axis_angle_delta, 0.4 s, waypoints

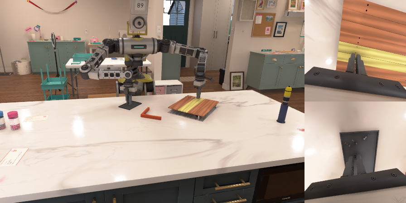R 333 -112 17, 0 0 -100, 58 82 0, 10. L 418 376 62, 1 0 -100, 69 -72 1, 5. Base. Camera 1789 -300 559, -91 22 -34, 23 97 2

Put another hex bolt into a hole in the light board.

right position: 0.4 -0.3 0.0; rotation: -0.13 -0.25 -0.96 0.1
left gripper: 0.0
base: 0.0 0.0 0.0
